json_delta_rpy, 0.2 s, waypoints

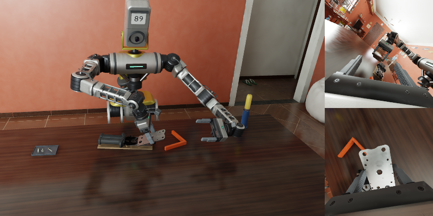R 491 27 121, -3 41 -91, 96 -23 -14, 75. L 521 265 151, 7 -99 12, -87 -1 49, 92. Base. Camera 1597 -203 823, -87 22 -44, 22 98 5

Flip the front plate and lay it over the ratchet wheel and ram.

{"right": {"position": {"x": -11.7, "y": -20.9, "z": -10.3}, "rotation": {"roll": -9.9, "pitch": -1.1, "yaw": 1.6}, "grip": 0.59}, "left": {"position": {"x": -0.3, "y": 0.0, "z": 0.4}}}
